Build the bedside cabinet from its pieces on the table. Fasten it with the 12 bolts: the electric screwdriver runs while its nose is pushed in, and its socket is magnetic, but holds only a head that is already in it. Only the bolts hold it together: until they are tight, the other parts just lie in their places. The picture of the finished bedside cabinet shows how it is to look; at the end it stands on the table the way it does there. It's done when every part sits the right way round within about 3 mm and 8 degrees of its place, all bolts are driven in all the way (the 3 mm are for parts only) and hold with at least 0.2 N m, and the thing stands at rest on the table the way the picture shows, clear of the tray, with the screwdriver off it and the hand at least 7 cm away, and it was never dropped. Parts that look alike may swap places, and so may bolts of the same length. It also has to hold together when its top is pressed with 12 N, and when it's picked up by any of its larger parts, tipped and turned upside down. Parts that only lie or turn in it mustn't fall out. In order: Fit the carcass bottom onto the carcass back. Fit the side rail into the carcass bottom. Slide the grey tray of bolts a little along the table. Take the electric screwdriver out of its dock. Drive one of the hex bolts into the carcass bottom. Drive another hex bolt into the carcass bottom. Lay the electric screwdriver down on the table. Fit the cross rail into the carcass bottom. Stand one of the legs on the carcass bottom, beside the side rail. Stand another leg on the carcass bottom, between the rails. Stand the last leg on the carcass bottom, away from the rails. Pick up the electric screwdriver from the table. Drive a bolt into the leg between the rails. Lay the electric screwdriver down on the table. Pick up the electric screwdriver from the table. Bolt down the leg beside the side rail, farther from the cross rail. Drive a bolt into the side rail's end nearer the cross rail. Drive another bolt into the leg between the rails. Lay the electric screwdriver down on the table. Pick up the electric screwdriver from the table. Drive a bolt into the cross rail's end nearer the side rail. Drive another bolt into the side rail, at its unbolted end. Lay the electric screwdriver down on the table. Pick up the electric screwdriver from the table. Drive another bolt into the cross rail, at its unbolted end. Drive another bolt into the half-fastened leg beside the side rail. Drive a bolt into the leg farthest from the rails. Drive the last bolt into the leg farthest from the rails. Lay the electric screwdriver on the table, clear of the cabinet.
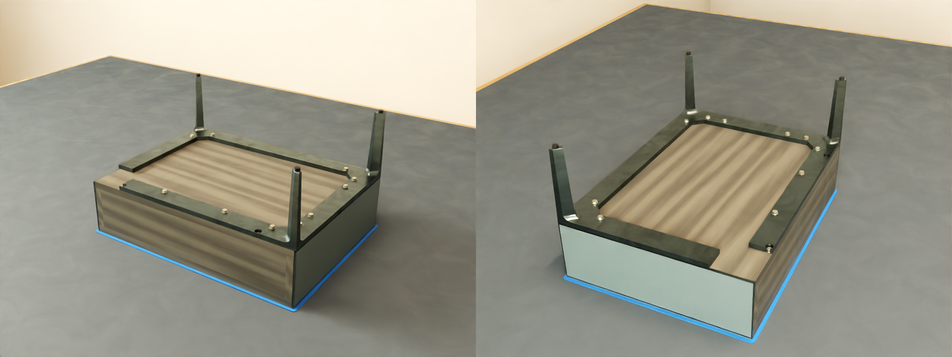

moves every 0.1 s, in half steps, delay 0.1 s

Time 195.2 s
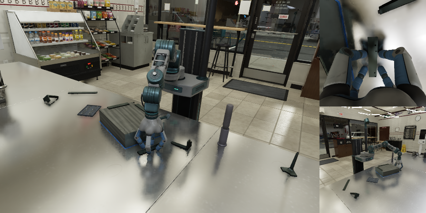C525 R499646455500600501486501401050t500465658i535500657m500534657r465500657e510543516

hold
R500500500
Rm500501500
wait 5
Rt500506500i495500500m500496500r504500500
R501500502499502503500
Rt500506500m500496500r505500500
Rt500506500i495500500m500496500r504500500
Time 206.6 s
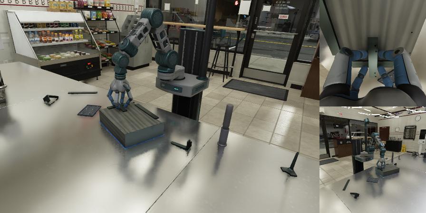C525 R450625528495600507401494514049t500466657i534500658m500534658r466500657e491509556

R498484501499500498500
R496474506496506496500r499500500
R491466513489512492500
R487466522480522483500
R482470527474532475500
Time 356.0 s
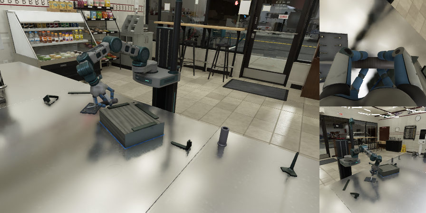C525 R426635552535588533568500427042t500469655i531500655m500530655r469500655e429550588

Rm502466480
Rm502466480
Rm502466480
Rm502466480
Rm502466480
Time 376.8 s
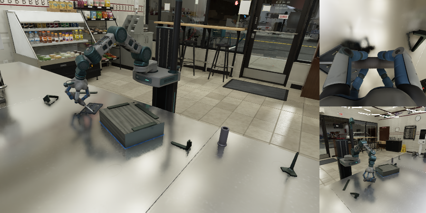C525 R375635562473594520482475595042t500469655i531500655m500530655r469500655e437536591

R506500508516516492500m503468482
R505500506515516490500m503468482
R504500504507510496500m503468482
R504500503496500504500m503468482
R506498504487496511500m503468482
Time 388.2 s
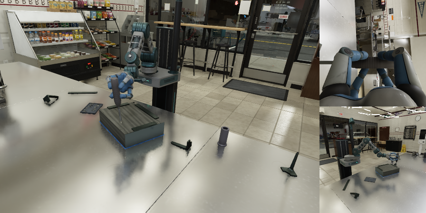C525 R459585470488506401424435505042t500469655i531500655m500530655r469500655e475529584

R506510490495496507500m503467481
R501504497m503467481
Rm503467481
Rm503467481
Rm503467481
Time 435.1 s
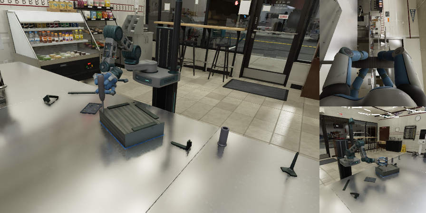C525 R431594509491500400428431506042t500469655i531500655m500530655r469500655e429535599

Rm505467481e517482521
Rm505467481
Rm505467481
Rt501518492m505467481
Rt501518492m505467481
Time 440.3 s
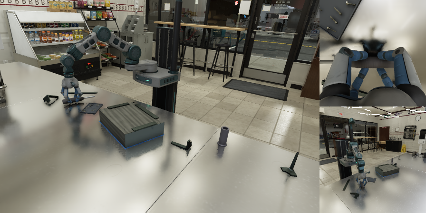C525 R360644577502600501402502518042t500469655i531500655m500530655r469500655e407538613

R500502500t501519492m505467481
R500502500t501519492m505467481
Rt501519492m505467481
R500502500t501519492m505467481
Rt501519492m505467481
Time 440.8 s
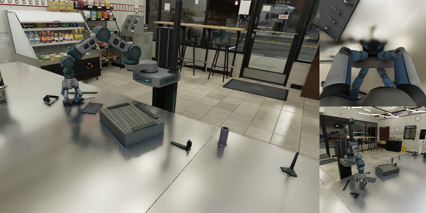C525 R360645577502600501402501519042t500469655i531500655m500530655r469500655e406539613

R500502500t501519492m505467481
R500498500t501519492m505467481
Rt501519492m505468482
Rt501519492m505467482
Rt501519492m505467482
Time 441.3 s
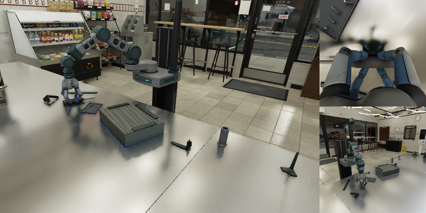C525 R360645577502600501402501519042t500469655i531500655m500530655r469500655e406539613

Rt501519492m505467482
Rt501519492m505467482
R500500500500500500500t500512495i478500490m503478489r520500491
Rt500503499i495500498m501495498r505500498
R500500500501498502500t500498500i502500500m500502500r498500500
Rt500497500i503500500m500503500r497500500
R500500500500500500500t500493500i507500500m500507500r493500500
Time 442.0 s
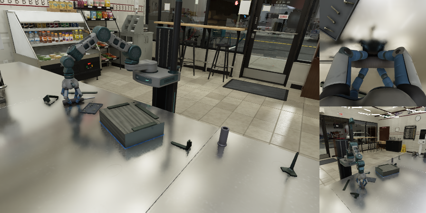C525 R360645577501600501402501518045t500467656i533500655m500532655r468500656e407539613

Rt500484501i516500501m500516501r483500501
Rt500483502i518500502m500519502r481500502
Rt500490501i511500501m500512501r489500501
Rt500498501i503500501m500504501r497500501
hold
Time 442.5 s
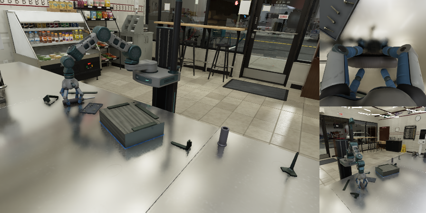C525 R360645577501600501402501518081t500450657i550500657m500550657r450500657e407539613

hold
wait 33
R500496500
R501488502
R500478504500498500500
R500468509500494500500
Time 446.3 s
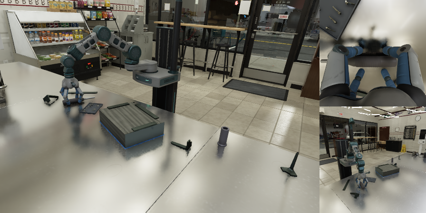C525 R361643577501600501402501518080t500451658i549500657m500550657r451500658e407538613

R500460518500488500500t500511500i489500500m500490500r511500500
R503454530500480500500t500512500i488500500m500488500r512500500
R507454546500470500500t500502499i497500499m500497499r503500499
R510460560500462500500t500510497i484500496m500484496r516500496
R511468571500458500500t500519493i472500489m500472490r528500489
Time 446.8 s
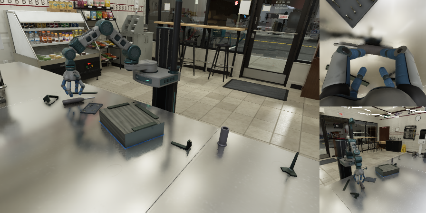C525 R362631587500600501400500495061t500460657i539500657m500540656r461500657e411526622

R510478573499454498500t500526490i463500483m500463484r537500483
R510486573501454497500t500494503i509500504m500508504r491500504
R508490574502454499500i521500509r479500509
R507492572500452500500
R510498573500452500500
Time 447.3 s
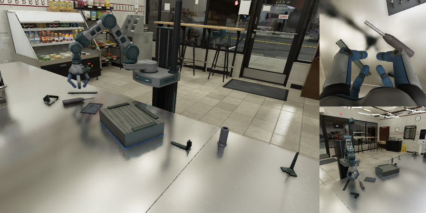C525 R364627605500600500409500458047t500465657i531500656m500531656r469500656e413519633

R510504573502454499500
R505510573502456499500
R504514567500460500500
R506514553500466500500
R509510536500474500500
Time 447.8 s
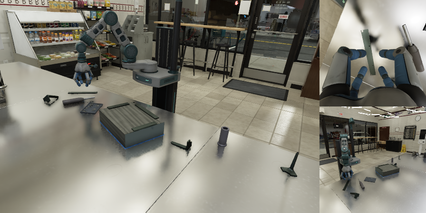C525 R366630624500600500434500425055t500462658i537500658m500537658r463500658e414515645

R506508521500482500500
R503504514502490499500
R501502506
hold
R500500500
hold
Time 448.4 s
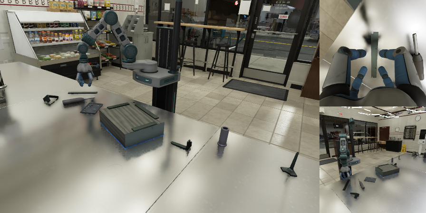C525 R368631628500600500443500418055t500462658i537500658m500537658r463500658e414514649

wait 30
R497504499t500502499i497500499m500496499r503500499
R492512497t500505499i492500498m500491498r508500498
R483522493t500508498i488500496m500487496r513500496
R472534489t500500501i501500501m500502501r499500501
R468544489t500497501
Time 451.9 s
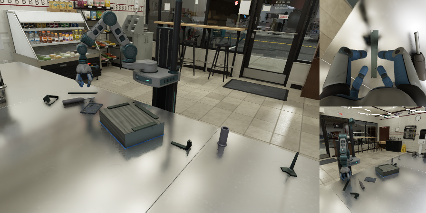C525 R365634627500600501443501418040t500468656i529500655m500528655r472500655e409518647

R475546490m500507502r493500502
R486538494
R494524496
R500514500i501500500
hold
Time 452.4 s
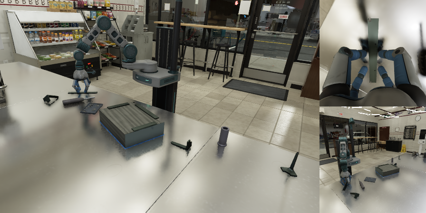C525 R360644625500600501443501418052t500464657i535500658m500535658r465500657e403523644

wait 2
R500500500
Rt500501500i498500500m500499500r501500500
R500502500i499500500
R500504500
R500506500
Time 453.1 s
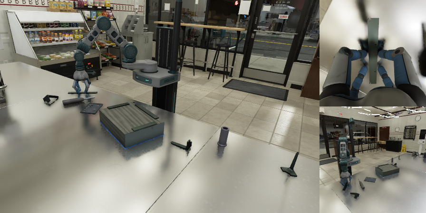C525 R361645625500600500443500418050t500465657i534500658m500534658r465500657e402524644

R502506499
R502506499
R501504502
R499504503
R500500500
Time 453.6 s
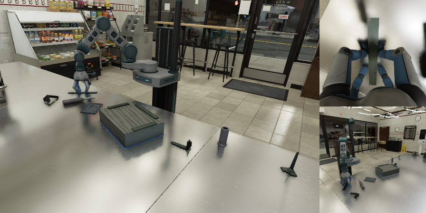C525 R361646625500600500443500418050t500465657i534500658m500534657r466500657e402524643

hold
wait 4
Rt500505500i495500500m500495500r505500500
hold
Rt500505500i495500500m500495500r505500500
R501500502t500505500i495500500m500495500r505500500
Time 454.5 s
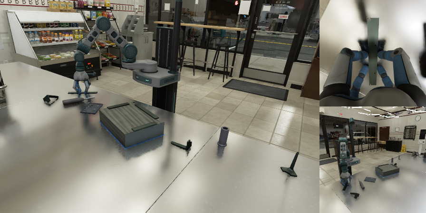C525 R361646625500600500443500418041t500470657i530500658m500530658r470500657e402524643

Rt500505500i495500500m500495500r505500500
R500502500t500505500i494500500m500499500r505500500
R502506499t500501500i498500500m500498500r501500500
Rt500505498i491500496m500490496r508500497
hold
Rm500492497
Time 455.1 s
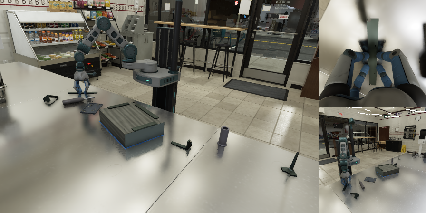C525 R361646625500600500443500418032t500475657i526500657m500526657r474500657e402524643

Rt500505498i493500498m500494498r507500497
R500506500t500505498i493500497m500493497r507500497
Rt500505498i492500497m500491497r509500497
Rt500506498i490500496m500490496r510500496
Rt500507497i489500495m500489495r511500495
Rt500508497i488500495m500488495r512500495
Ri487500494m500487494r513500494
Rt500509496i485500493m500485493r515500493
Rt500510496i484500493m500484493r516500493
Rt500511495i483500492m500483492r517500492
Ri482500491m500482491r518500491
R500504500t500512495i481500491m500481491r519500491
R500500500
R498498501
R498492501
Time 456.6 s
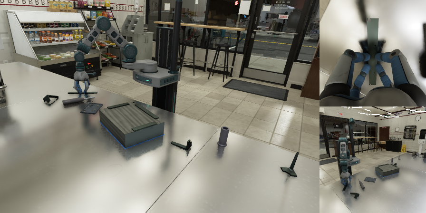C525 R361646625500600500443500418027t500477657i523500656m500523656r477500657e402524643

R500488500
R505482497500498500500
R509478491500496500500
R516472479500490500500
R525468465500482500500
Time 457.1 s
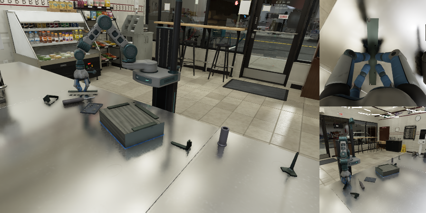C525 R362641623500600500446500416027t500477657i523500656m500523656r477500657e406521643

R537466453500474500500
R546466444500470500500
R552468434500464500500
R557470429500462500500
R557474431500462500500
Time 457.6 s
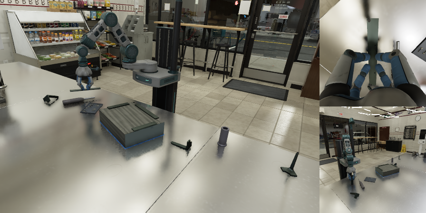C525 R375632607499600500473500404027t500477657i523500656m500523656r477500657e417516637

R559476435499462498500
R560478432499462498500
R560476428500462500500
R560478428500460500500
R558478429500460500500
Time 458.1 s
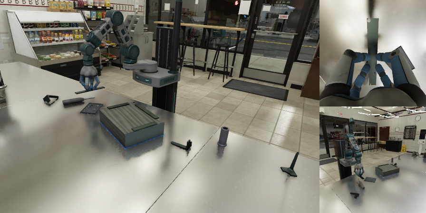C525 R389626590500600500505500400027t500477657i523500656m500523656r477500657e425514632

R555480430500462500500
R555482430500462500500
R557486431499462498500
R560486432499462498500
R565486432500462500500
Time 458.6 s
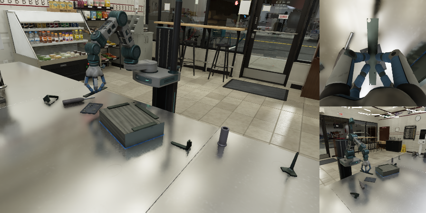C525 R405621570500600500543500410027t500477657i523500656m500523656r477500657e434514621

R566488431500462500500
R562490431500462500500
R558490429500462500500
R558492429500460500500
R560494428498460501500
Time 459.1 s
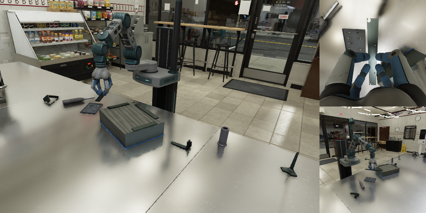C525 R422618551500600501573500431027t500477657i523500656m500523656r477500657e442518610

R560492428497462499500
R560490428499462498500
R558494429500460500500
R557498429498460501500
R549502438498466501500
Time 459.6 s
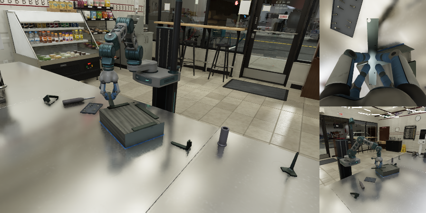C525 R438617531500600500593500462027t500477657i523500656m500523656r477500657e450524597

R538504450500474500500
R526504467500482500500
R517500480497490499500
R507498492497496499500
hold
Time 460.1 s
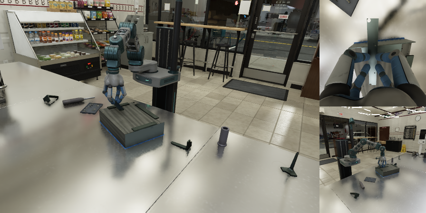C525 R444618523500600500597500477027t500477657i523500656m500523656r477500657e453529590

hold
hold
hold
R502500499 B504500503
R512500496500498500500 B517500512
R527500491500494500500 B532501523
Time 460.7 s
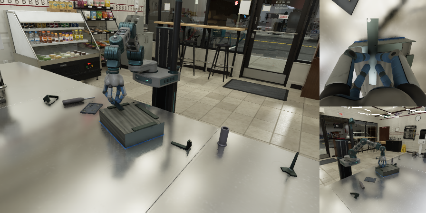C525 R445617520500600500598500478027t500477657i523500656m500523656r477500657e453529587

R539504485500492500500 B541501530
R538502490501494502500 B541501528
B532501522
R488496504500502500500 B516500512
R467496510500506500500
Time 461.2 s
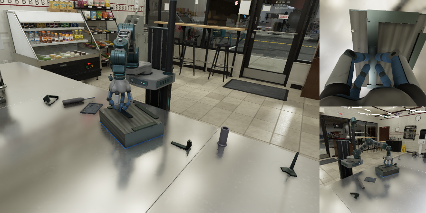C525 R456618501500600500600500491027t500477657i523500656m500523656r477500657e455530570

R457494512499508498500
R467498505
R485502501500502500500
R498500501
hold
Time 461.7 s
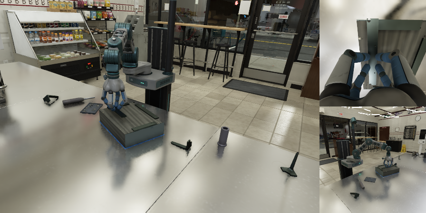C525 R448618502500600500599500487027t500477657i523500656m500523656r477500657e451529571

hold
hold
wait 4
R498500496
R498500492
R496500482
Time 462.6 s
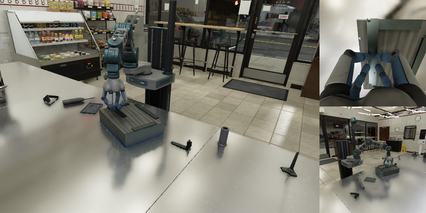C525 R448618502500600500599500487027t500477657i523500656m500523656r477500657e451529570

R494500474
R494500465
R492500457
R492502453
R494506456
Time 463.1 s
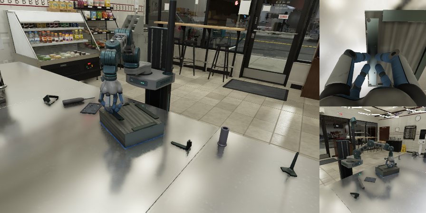C525 R446618493500600500599500487027t500477657i523500656m500523656r477500657e451536564

R496508464
R496508475
R497508486
R499506494
hold
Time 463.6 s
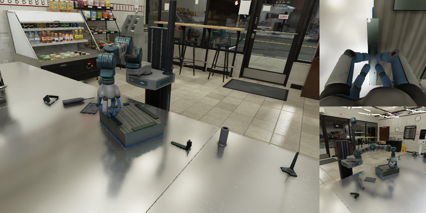C525 R445620486500600500599500487027t500477657i523500656m500523656r477500657e452548557

R499500498
hold
hold
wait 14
R504502503
R507504505
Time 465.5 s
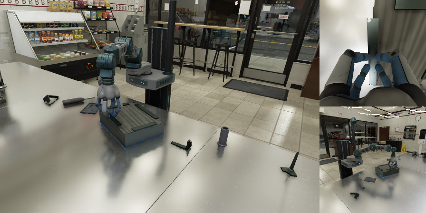C525 R445621486500600500599500487027t500477657i523500656m500523656r477500657e452548557

R511510508
R512514510
R512516510
R510514506
R506510504
